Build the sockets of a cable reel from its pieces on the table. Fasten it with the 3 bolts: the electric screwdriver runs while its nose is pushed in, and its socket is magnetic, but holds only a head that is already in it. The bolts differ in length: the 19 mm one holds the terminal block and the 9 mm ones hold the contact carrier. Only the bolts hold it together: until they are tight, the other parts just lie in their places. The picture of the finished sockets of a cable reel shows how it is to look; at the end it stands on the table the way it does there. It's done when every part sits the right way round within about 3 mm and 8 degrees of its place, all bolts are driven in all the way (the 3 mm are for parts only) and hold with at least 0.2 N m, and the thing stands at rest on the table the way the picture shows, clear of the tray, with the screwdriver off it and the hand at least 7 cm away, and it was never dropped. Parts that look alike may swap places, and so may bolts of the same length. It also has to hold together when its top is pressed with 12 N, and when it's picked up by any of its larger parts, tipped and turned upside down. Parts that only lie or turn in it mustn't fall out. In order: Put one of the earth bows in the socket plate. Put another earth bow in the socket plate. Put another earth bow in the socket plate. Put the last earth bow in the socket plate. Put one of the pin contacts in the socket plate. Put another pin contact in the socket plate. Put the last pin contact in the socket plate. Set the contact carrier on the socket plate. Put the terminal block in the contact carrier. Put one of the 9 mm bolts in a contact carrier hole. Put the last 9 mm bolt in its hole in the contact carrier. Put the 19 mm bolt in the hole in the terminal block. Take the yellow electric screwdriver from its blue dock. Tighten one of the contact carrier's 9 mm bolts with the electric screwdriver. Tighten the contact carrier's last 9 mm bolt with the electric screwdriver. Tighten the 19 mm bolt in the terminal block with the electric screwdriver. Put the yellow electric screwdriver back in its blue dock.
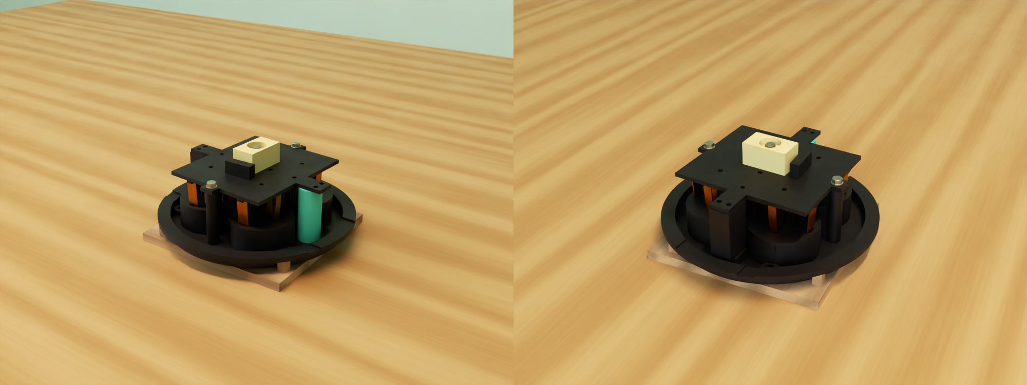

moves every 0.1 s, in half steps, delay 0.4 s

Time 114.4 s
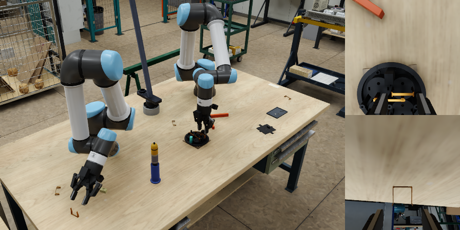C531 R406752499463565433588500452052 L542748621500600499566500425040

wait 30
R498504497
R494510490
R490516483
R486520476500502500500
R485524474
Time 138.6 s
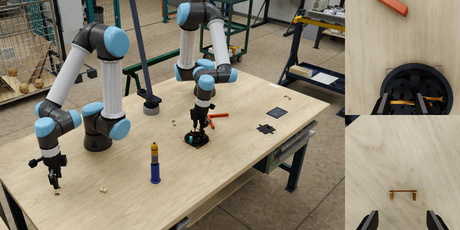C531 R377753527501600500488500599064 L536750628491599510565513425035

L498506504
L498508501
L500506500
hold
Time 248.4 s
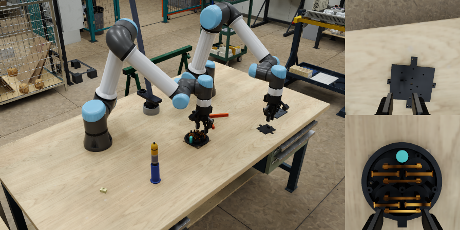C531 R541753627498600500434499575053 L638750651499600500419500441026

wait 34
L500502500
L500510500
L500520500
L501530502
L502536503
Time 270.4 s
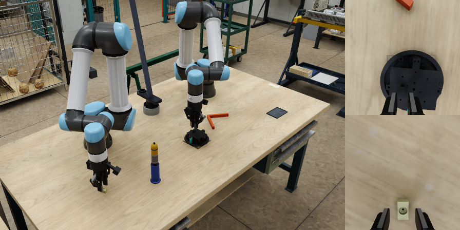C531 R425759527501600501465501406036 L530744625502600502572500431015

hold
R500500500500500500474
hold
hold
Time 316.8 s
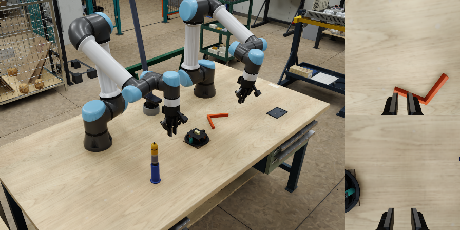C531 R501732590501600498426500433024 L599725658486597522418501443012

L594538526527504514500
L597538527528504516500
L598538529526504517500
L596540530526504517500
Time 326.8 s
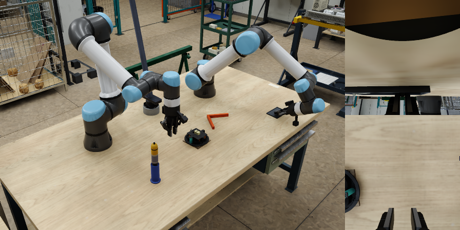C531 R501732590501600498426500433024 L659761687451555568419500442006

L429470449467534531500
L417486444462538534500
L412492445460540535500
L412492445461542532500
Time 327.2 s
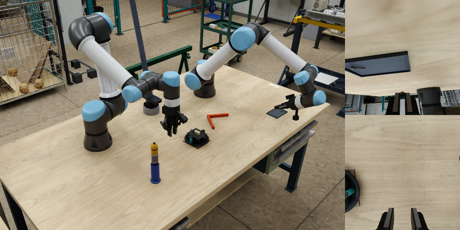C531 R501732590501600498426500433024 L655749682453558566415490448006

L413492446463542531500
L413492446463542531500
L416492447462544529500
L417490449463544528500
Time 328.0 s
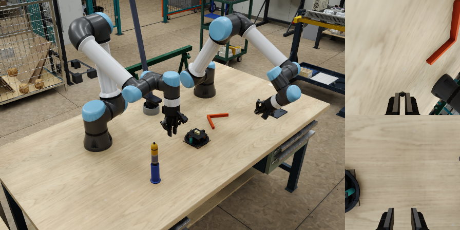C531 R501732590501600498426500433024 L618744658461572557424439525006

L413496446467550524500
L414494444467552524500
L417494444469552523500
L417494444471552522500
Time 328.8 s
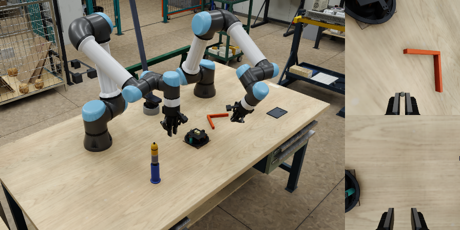C531 R501732590501600498426500433024 L581741635471584545494451587006

L416496447474556515500
L416498447476556514500
L427506450478550513500
L449524465484536509500
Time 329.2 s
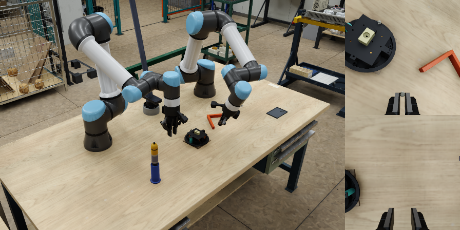C531 R501732590501600498426500433024 L562740623476589539538472588006

L470540480491520505500
L489536493497508502500
L496524498
hold
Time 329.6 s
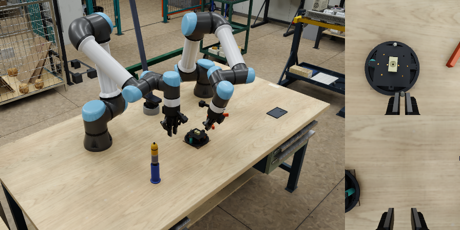C531 R501732590501600498426500433024 L545740612481593532572491569006

L503504501498498501500
hold
hold
hold
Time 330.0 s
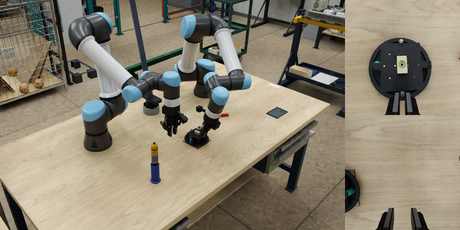C531 R501732590501600498426500433024 L543747611482593531576493564006

hold
L500502500
L500508500
L500514500499498498500
L503516501
L501512502
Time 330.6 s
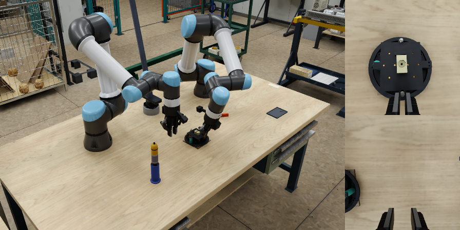C531 R501732590501600498426500433024 L543747611481593530576494565006

hold
hold
L500500500
hold
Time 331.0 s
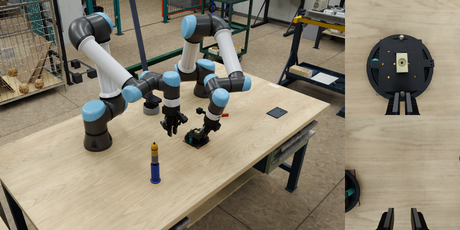C531 R501732590501600498426500433024 L543750611482594530575494566006

hold
hold
hold
L500502500
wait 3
L500502500
hold
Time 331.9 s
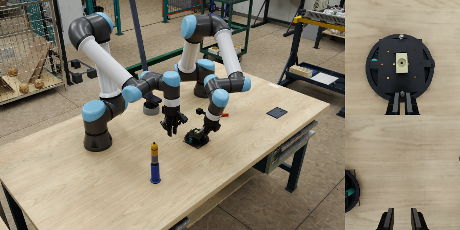C531 R501732590501600498426500433024 L543750611482594530575494566006

hold
hold
hold
L500502500
hold
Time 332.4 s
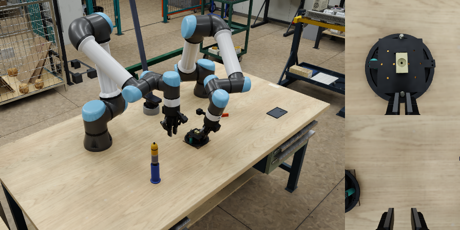C531 R501732590501600498426500433024 L543751611482594530575494566006

hold
hold
L499502498
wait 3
L501502502
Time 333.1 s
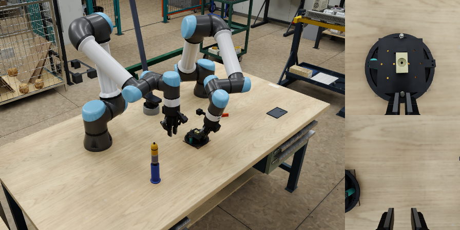C531 R501732590501600498426500433024 L543751611482594530575494566006

hold
hold
hold
hold
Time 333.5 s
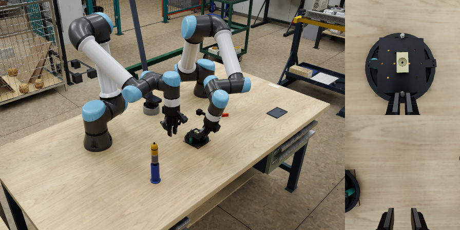C531 R501732590501600498426500433024 L543751611482594530575494566006

hold
hold
L500502500500500500508
hold
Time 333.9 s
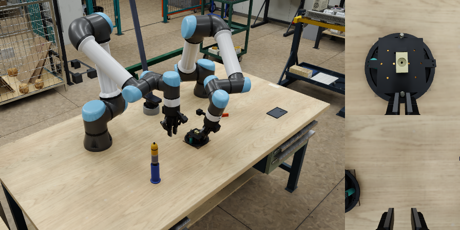C531 R501732590501600498426500433024 L543752611482594530575494566006

hold
hold
hold
hold
hold
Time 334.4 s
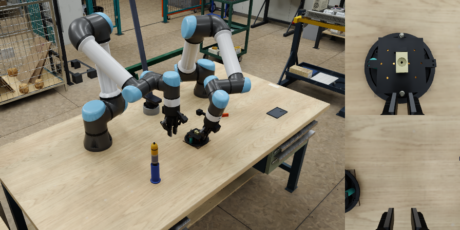C531 R501732590501600498426500433024 L543752611482594530575494566014

L501488497
L503476494
L505470493
L504474495
L504482495
L502492499
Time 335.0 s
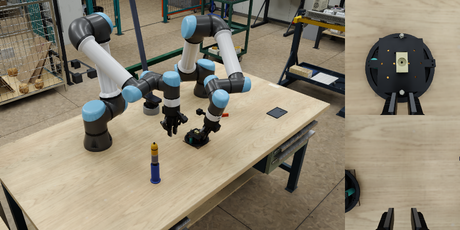C531 R501732590501600498426500433024 L543750611482594530575494566014

L500500500
hold
hold
hold
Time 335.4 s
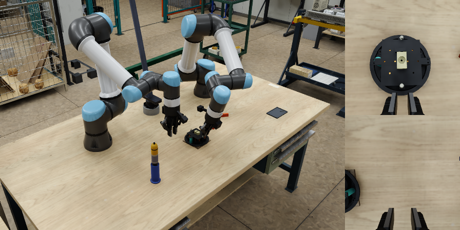C531 R501732590501600498426500433024 L544745609482594530575494566014

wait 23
L506498503500494500497
L521496513502482499500
L542494524505468497500
L564490539507450496500
L579486549511436496500
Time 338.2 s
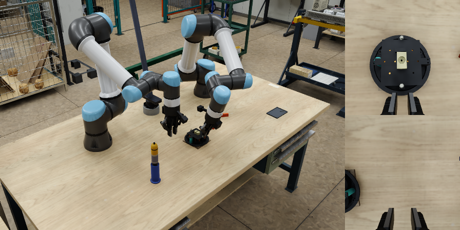C531 R501732590501600498426500433024 L544745609482594530575494566014

L586486552514432496500
L587486554516432495500
L588484555516432495500
L586486556520432498500
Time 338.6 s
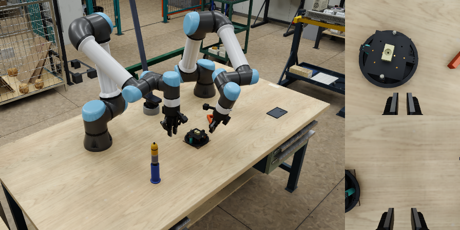C531 R501732590501600498426500433024 L555744616475593527552489585011

L583486556522434499500
L585484555524434498500
L588480553525434499500
L590482552526434501500
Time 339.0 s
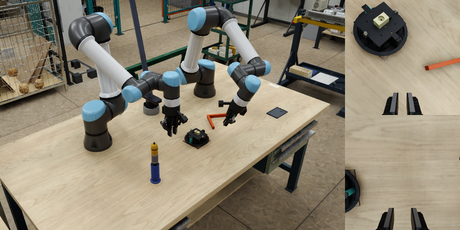C531 R501732590501600499426500433024 L574740628465591522503478597011

L588486553529436502500
L587492554532436503500
L589496554533436504500
L588498553535440505500
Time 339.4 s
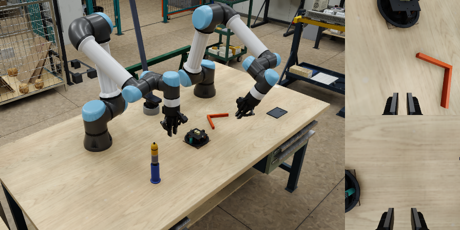C531 R501732590501600499426500433024 L593737640455588517456461581011

L587504554535440505500
L585508555537442504500
L583510556539442507500
L587510554540442509500
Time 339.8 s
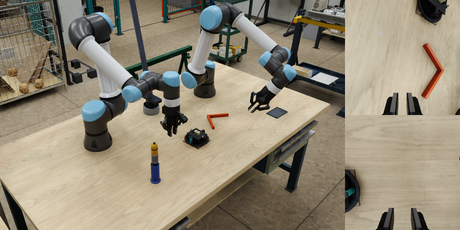C531 R501732590501600498426500433024 L612735652445583512426445540011

L587514554542444508500
L590516556544444509500
L588518555543448510500
L589520557545448511500
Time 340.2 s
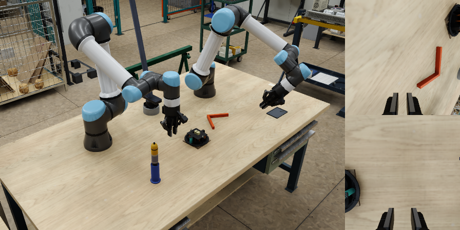C531 R501732590501600498426500433024 L630736663437577508423438488011

L587518554546450512500
L587518554546450512500
L588522555549450513500
L588522553552452514500
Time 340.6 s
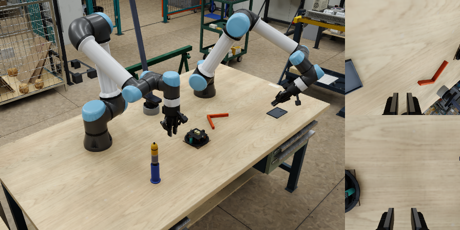C531 R501732590501600498426500433024 L650740676429570504442445440011

L584522549551456517500
L571530542545462513500
L543542530534474510500
L518544519520484507500
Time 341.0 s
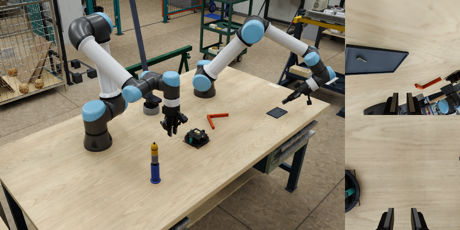C531 R501732590501600498426500433024 L669744688422563500476470408011

L501536509508494502500
L497520502
L496508498
hold
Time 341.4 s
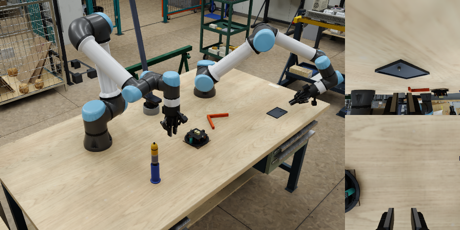C531 R501732590501600498426500433024 L682751696417556497502498400011

L500500500
hold
L500500500
hold
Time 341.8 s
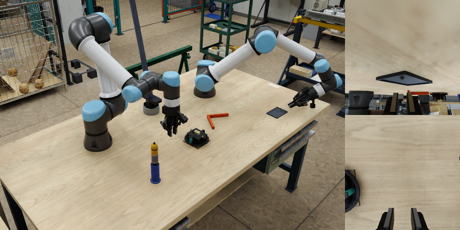C531 R501732590501600498426500433024 L681755696417556497504500400011

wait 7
L496502500
L486510499500502500500
L477518500500506500500
L467524499500508500500
L467524499500508500500
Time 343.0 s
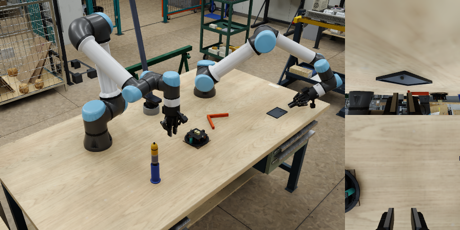C531 R501732590501600498426500433024 L681755696417556497503500400011

L474520499
L484514500
L493510500
L497506499
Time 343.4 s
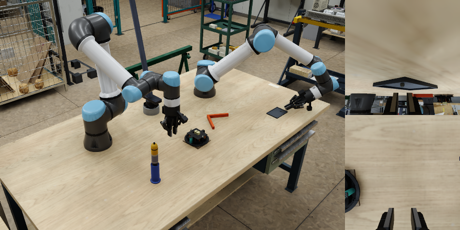C531 R501732590501600498426500433024 L675759696417555501499500400011

hold
L500500500500500500489
hold
hold
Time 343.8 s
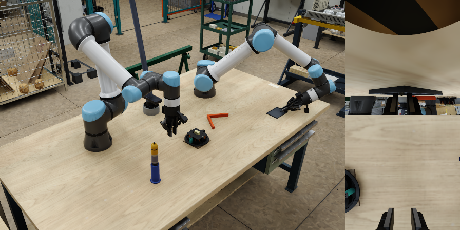C531 R501732590501600498426500433024 L672762696417556502498500400011

hold
hold
hold
hold
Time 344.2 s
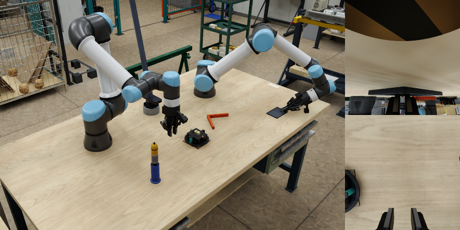C531 R501732590501600498426500433024 L672762696417555502498500400006

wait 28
R499496494500498500535 L501494502
R495486484500494500500 L503478501
R488472468500486500500 L499452498497502499500
R480458445500476500500 L489428488489506497500
R473446430501468502500 L467426475478512494500
R469442428501466502500 L438450462467518491500
R468440426499466503500 L416474451462522490500
R466440425499466503500 L407484448459524489500
